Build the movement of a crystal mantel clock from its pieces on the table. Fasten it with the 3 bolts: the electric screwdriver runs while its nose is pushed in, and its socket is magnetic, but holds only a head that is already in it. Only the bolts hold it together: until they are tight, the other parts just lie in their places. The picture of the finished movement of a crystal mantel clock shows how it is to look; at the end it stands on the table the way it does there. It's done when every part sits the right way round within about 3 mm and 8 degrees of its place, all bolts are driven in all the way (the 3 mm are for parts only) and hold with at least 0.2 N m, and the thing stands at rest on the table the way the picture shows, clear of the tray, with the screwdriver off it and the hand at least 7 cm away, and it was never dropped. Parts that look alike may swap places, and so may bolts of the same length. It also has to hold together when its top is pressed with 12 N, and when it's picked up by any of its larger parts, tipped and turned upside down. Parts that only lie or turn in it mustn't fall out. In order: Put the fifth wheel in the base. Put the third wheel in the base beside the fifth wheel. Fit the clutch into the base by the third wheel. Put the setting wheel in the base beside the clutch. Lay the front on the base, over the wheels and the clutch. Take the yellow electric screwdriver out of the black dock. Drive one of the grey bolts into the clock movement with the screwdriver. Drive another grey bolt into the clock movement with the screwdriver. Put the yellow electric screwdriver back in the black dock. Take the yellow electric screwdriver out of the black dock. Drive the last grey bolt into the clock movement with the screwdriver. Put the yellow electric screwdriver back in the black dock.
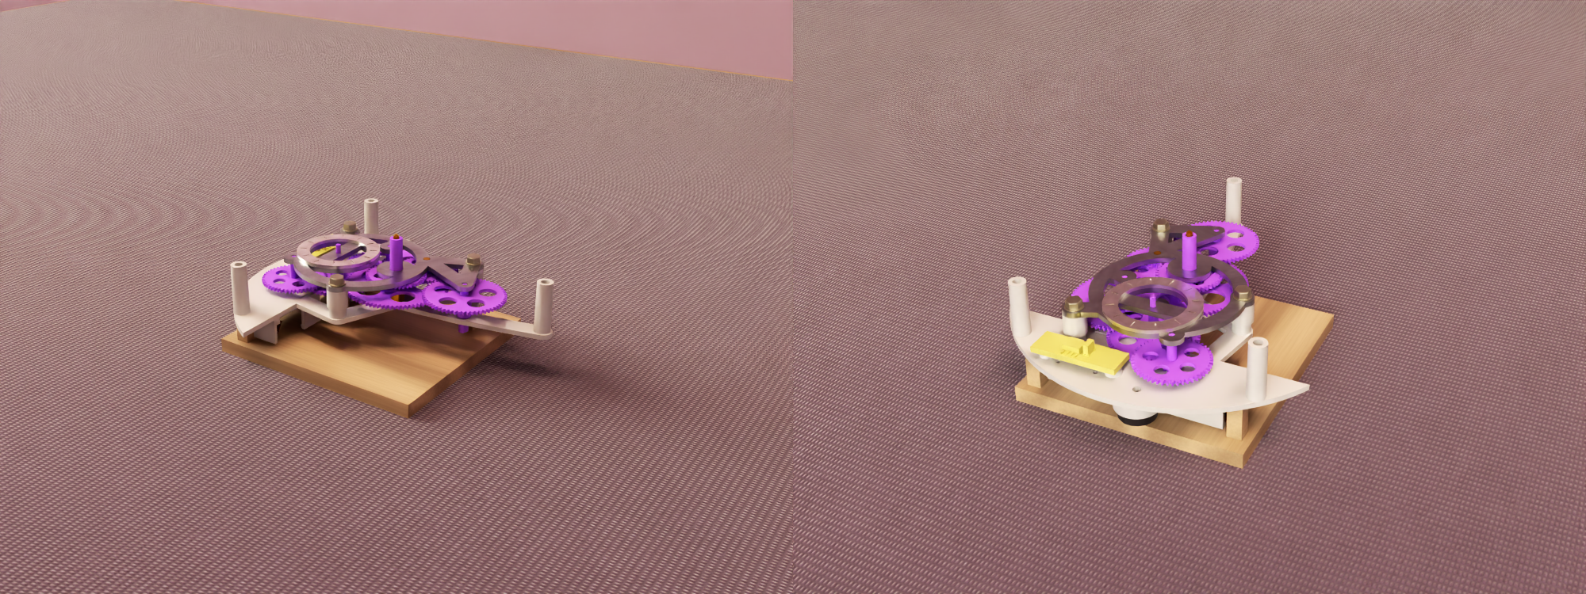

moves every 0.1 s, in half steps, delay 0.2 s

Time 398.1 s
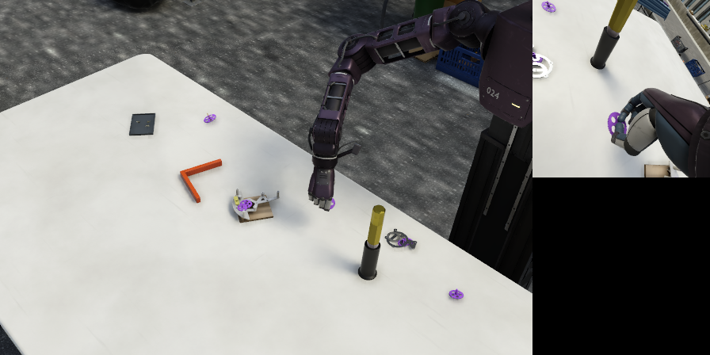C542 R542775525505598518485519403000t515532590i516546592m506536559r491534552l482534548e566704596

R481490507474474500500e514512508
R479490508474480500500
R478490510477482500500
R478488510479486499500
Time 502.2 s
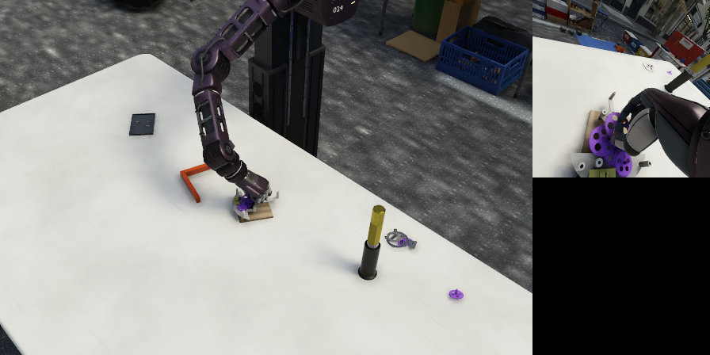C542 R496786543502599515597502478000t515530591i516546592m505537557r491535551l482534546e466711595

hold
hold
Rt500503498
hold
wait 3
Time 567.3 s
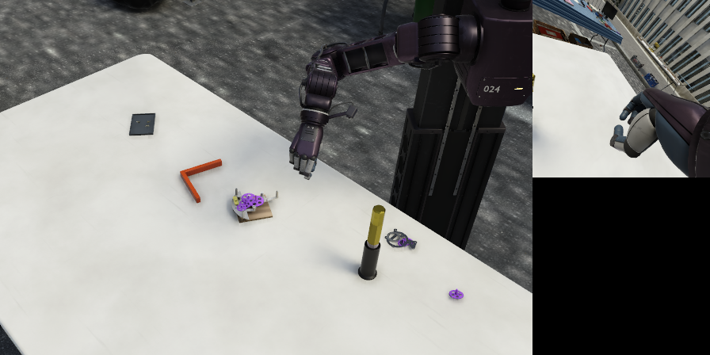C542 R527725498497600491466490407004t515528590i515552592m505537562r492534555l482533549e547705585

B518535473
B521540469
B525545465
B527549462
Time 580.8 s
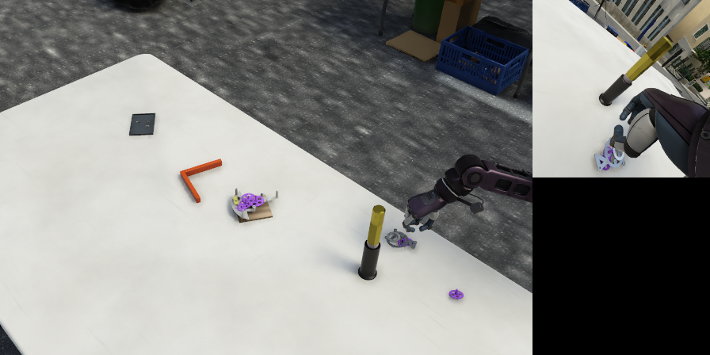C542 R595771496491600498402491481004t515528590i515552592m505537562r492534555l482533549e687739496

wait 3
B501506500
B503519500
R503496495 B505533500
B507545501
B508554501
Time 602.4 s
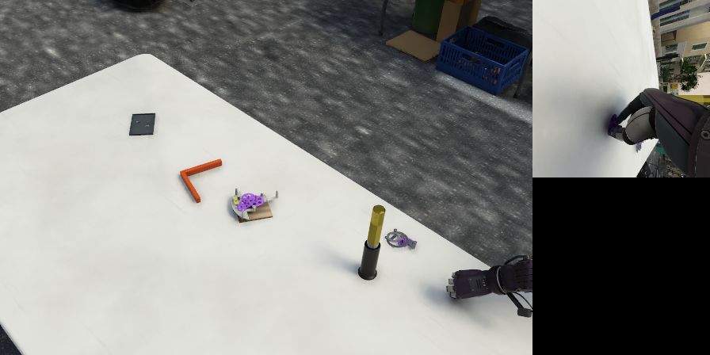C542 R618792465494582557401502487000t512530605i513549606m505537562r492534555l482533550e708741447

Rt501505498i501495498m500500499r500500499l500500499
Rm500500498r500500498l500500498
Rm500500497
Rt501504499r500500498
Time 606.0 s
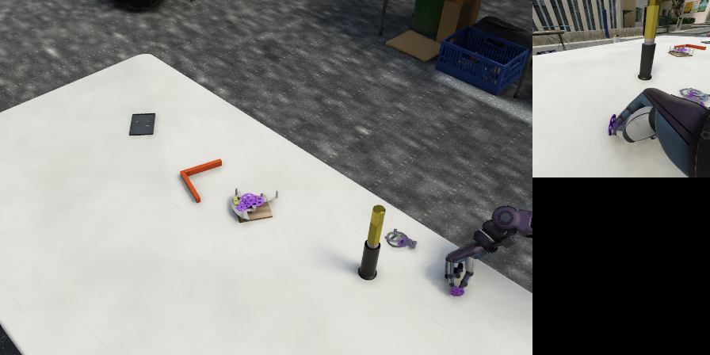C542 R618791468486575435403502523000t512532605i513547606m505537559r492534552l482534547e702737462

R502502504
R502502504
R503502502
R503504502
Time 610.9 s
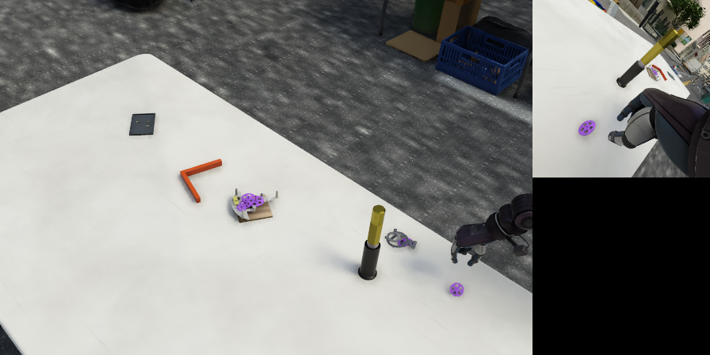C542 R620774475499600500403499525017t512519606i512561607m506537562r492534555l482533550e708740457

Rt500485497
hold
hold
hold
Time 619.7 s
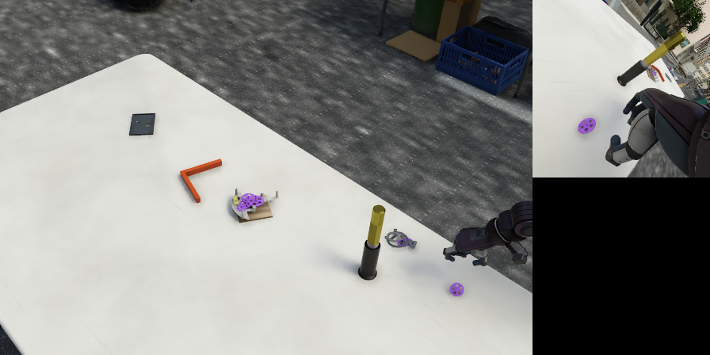C542 R620776474502599513403499524026t513513590i513565592m505537562r492534555l482533550e707740455

R497516482541500490500
R497516482540498489500
R497516482540498489500
R497516482539498491500
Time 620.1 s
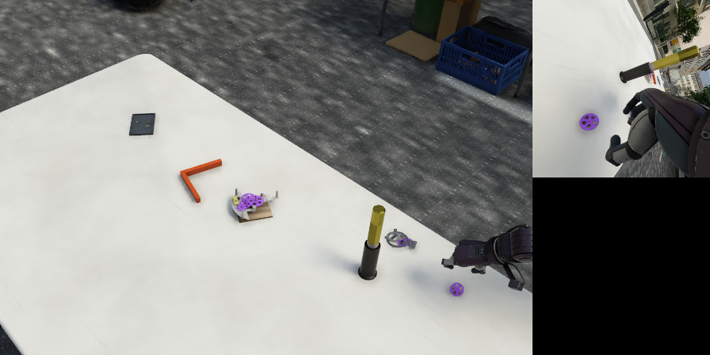C542 R619779471509592539403499524026t513513590i513565592m505537562r492534555l482533550e705740450

R497518482539500491500
R497518486532500494500
R497518489524500496500
R500512496514498497500
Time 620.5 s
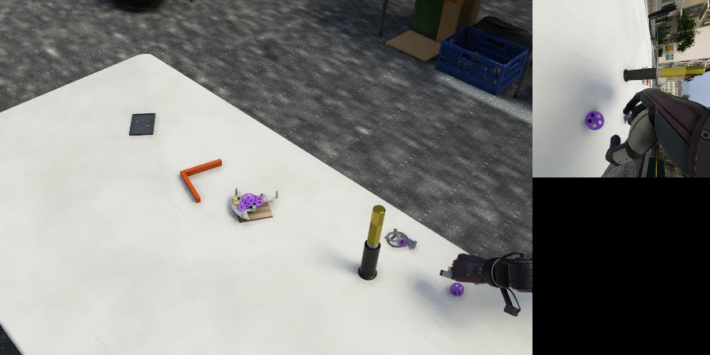C542 R618782469514578561403500523026t513513590i513565592m505537562r492534555l482533550e702739445

hold
R503498499500500500500
hold
hold
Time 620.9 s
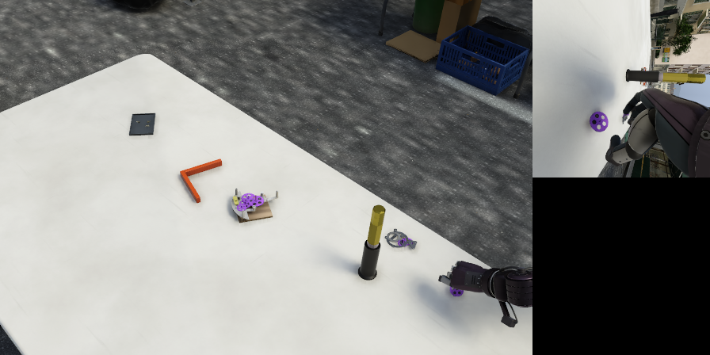C542 R618784468515572568402500522026t513513590i513565592m505537562r492534555l482533550e700739443

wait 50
R501504498
R500514496503500499500
R500526493504500500500
R498532492506498499500
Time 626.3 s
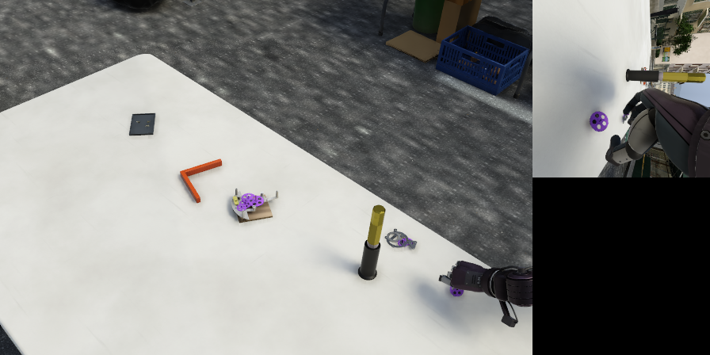C542 R618784468515572567403500523026t513513590i513565592m505537562r492534555l482533550e700739443

R499532494
R501526503503500499500
R503520507
R504514509
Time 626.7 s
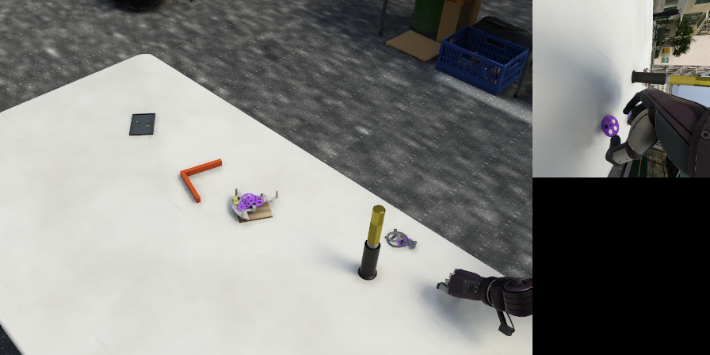C542 R618790467515570570402500522026t513513590i513565592m505537562r492534555l482533550e697738442

R505510508
hold
hold
hold
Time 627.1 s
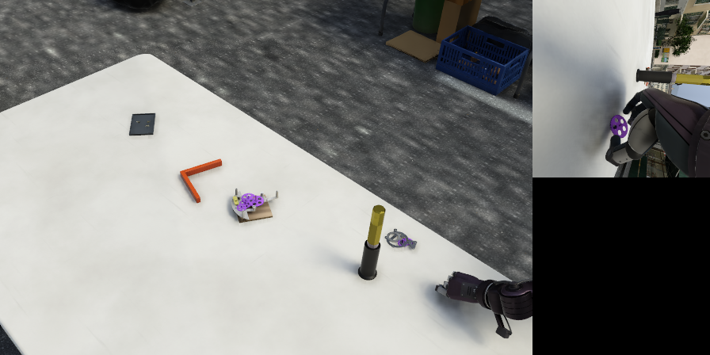C542 R618794469516570570403500522026t513513590i513565592m505537562r492534555l482533550e696737443

hold
hold
hold
hold
hold
R503498499
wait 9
Rt501504500i501495500
hold
Ri501495500
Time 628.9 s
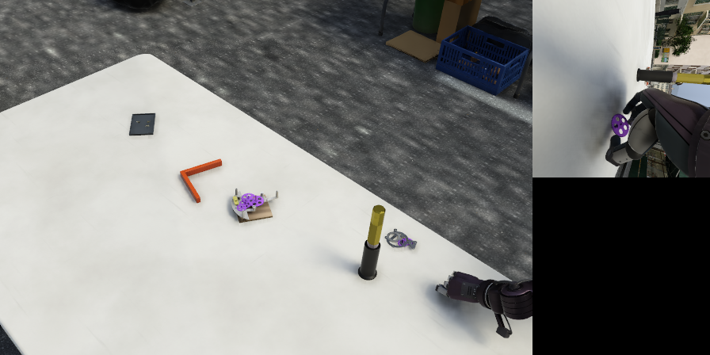C542 R618794469516570570403500522025t513513590i513565592m505537562r492534555l482533550e696737443

Rt500502500i500496500
hold
Rt499499500i500498499
Rt500501499i501497498m500500497r500500498l500500498
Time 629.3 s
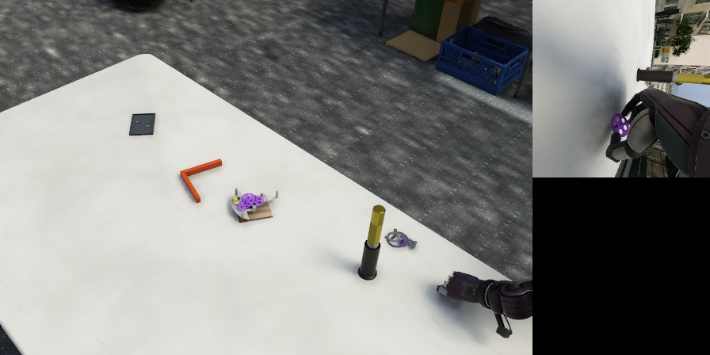C542 R618794469516570570403500522019t514517590i514560592m505537562r492534555l482533550e696737443

hold
Rt501505499i501496499r500500497
Ri500496500m500500497l500500498
Rr500500498
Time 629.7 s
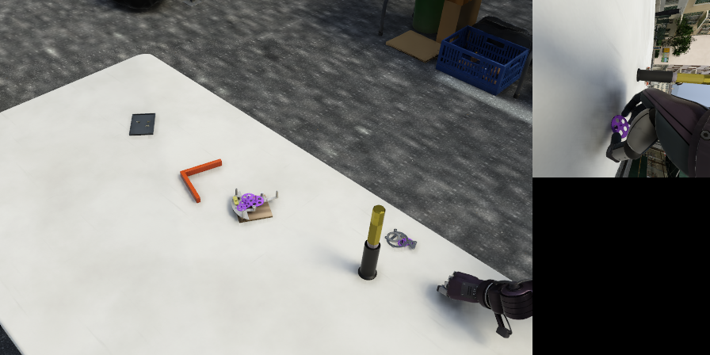C542 R618794469516570570403500522018t514517590i515558591m505537560r492534554l482533549e696737443

Rt500503499m500500497r500500498l500500498
Rm500500497r500500498l500500498
Ri501495498r500500498
Rl500501498
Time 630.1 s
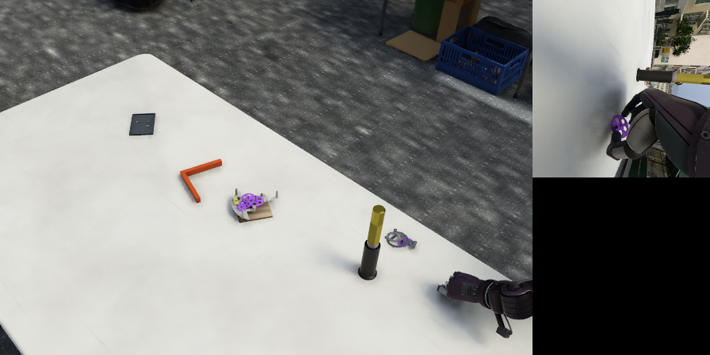C542 R618794469516570570403500522017t514518590i514559592m505537557r492534551l482533546e696737443

Rm500501499r499501499
hold
Rr500501499
R503496499r500501499
R503490499497500501500
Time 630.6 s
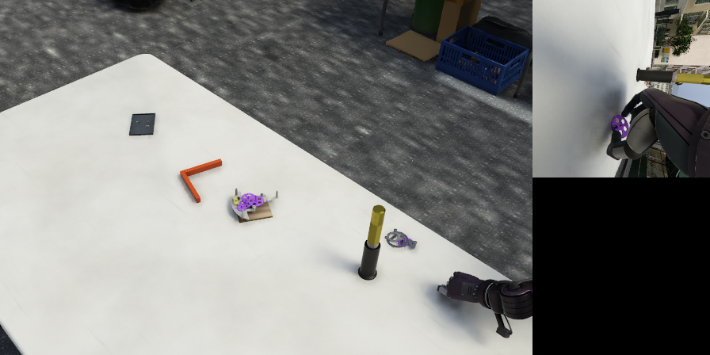C542 R618794469516570570403500522017t514518591i514558592m505538554r491534549l482534544e696737443

R503488499494500501500
R501490498491500504500
R501494498488500504500
R501496498486500503500
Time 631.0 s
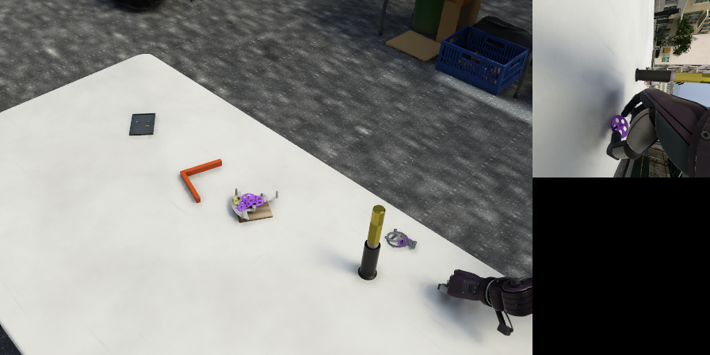C542 R618792469515572568403500522017t514518591i514558592m505538554r492535548l482534544e698738443

R502498501487500502500
R502498501489500503500
R502498501488500504500
R502496501488500504500
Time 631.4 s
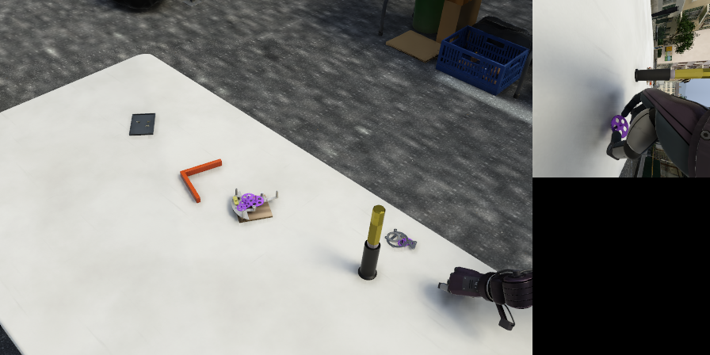C542 R618792469514578561403500522017t514518591i514558592m505538554r492535548l482534544e699739444

R502496501486500503500
R501496498486500503500
R501498498486500503500
R501498498489500503500
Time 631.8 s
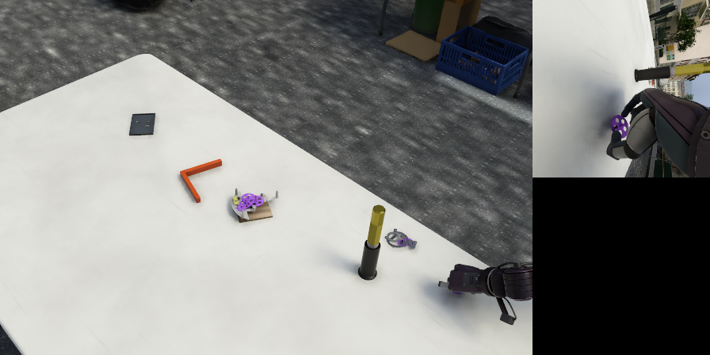C542 R618792469512583554403499522017t514518591i514558592m505538554r492535548l482534544e701739445

R503498499489500503500
R503496499486500503500
R503496499486500503500
R503498499488500504500
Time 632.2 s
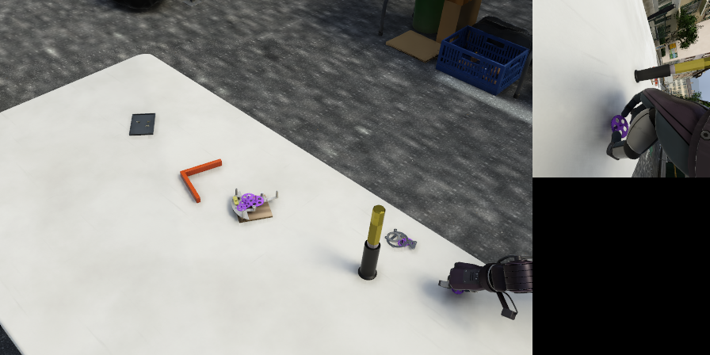C542 R618792468510588547403499523017t514518591i514558591m505538554r492535548l482534544e702740446

R502498501489500503500
R502498501489500503500
R502498501486500503500
R502498501486500503500
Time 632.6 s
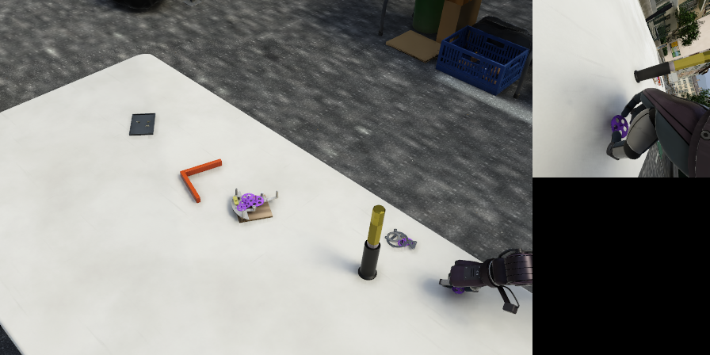C542 R618791468508592539403499523017t514518591i514558591m505538554r492535548l482534544e704740448

R502498501486500503500
R500498500488500504500
R501498498488500504500
R501498498487500502500
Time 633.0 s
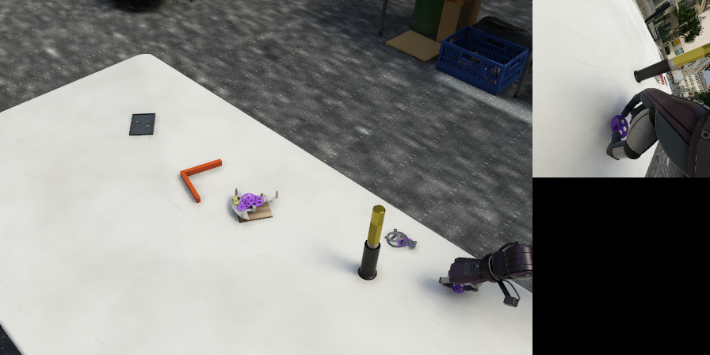C542 R618791468506595531403499523017t514518591i514558591m505538554r492535548l482534544e705740450

R500498500487500502500
R500498500486500503500
R500498500488500504500
R500498500488500504500
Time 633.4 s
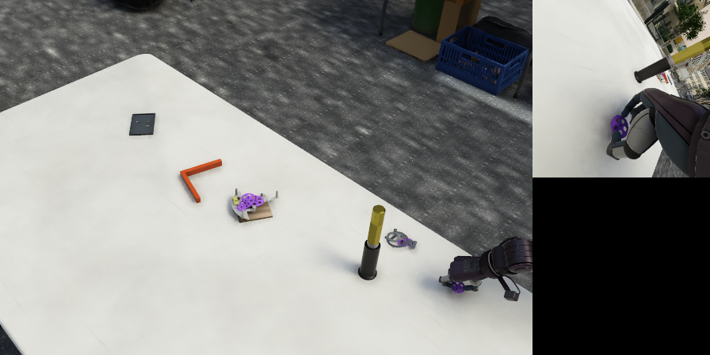C542 R618791468505597522403499523017t514518591i514558591m505538554r492535548l482534544e705740451

R502498501488500504500
R502498501486500503500
R502498501487500502500
R502496501487500502500
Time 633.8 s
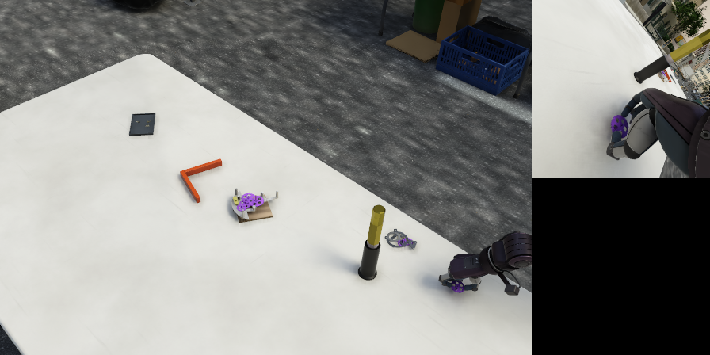C542 R618791468502599514403499523017t514518591i514558591m505538554r492535548l482534544e706740453

R503498499488500504500
R503496499488500504500e502500504
R503492499489500503500
R500482500
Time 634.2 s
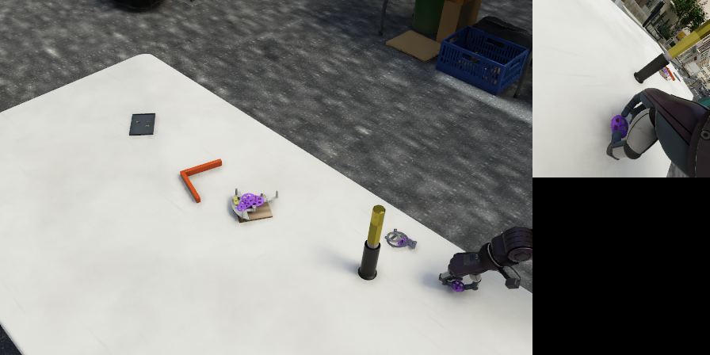C542 R618791468500600505403499523017t514518591i514558591m505538554r492535548l482534544e707740455

R500478500497500501500
R501476498
R501482498
R501490498
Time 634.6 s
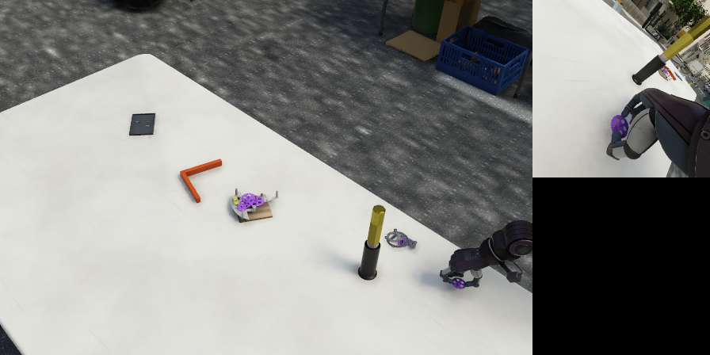C542 R618788468499600501403499523017t514518591i514558591m505538554r492535548l482534544e707740456

hold
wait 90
R501496498
R501490498
R501486498
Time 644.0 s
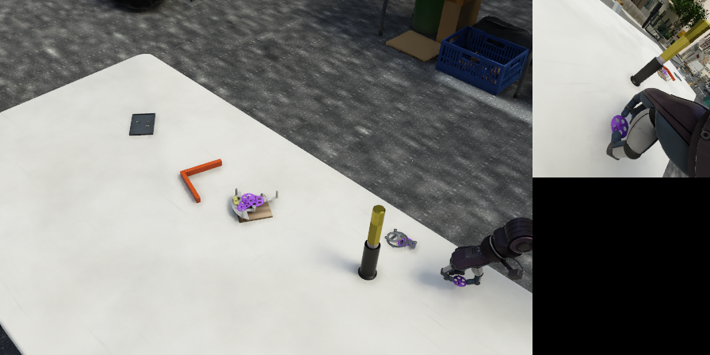C542 R618786468499600501403499523017t514518591i514558591m505538554r492535548l482534544e708740456

R501486498
R501490498
hold
hold
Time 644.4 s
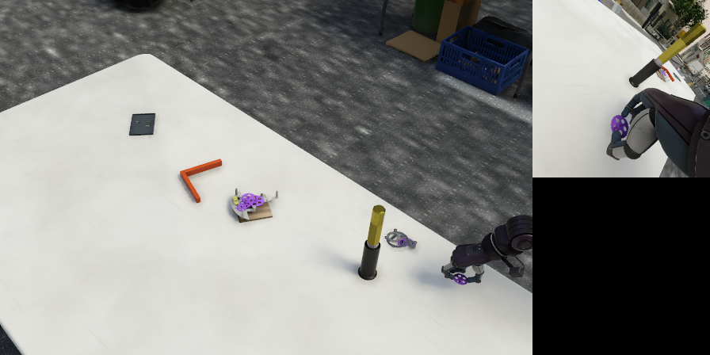C542 R618784468499600501403499523017t514518591i514558591m505538554r492535548l482534544e708740456

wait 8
R497494498500498500500
R490484494500494500500
R477466488500486500500
R463444479499476497500e459480531
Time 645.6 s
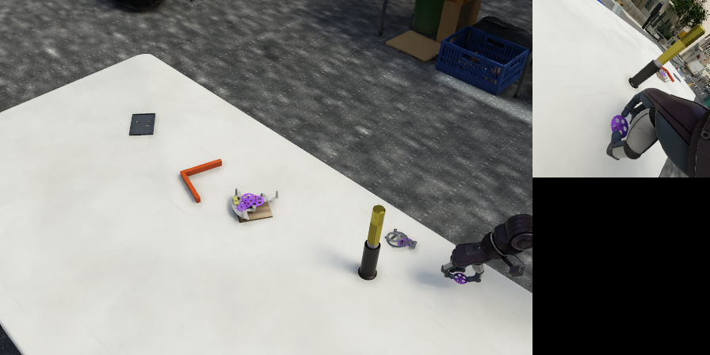C542 R618783468499600501402499522017t514518591i514558591m505538554r492535548l482534544e707740456

R452422468499466497500e443468547
R449408454500458496500e433456555
R451394439502446497500e425444559
R458386427502436497500e420430564
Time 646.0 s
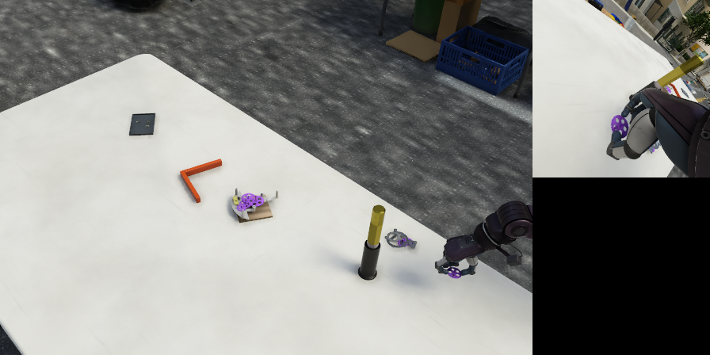C542 R610771463501600501400501505017t514519591i514558591m505538554r492535548l482534544e700736462

R471386421502428497500e419416565
R485396422503424495500e423404563
R498404423503420495500e426394558
R512418427503418495500e434392549
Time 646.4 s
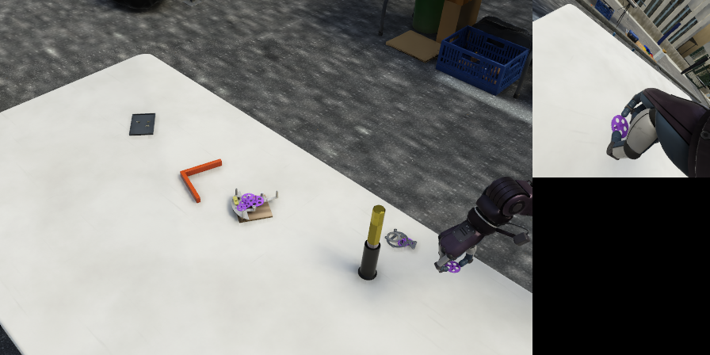C542 R602750450502600504408503462017t514519591i514558591m505538554r492535548l482534544e686724473

R527428430503418495500e445392539
R540440435505422496500e456396529
R550450442504426498500e466402524
R557460453504432498500e474414519
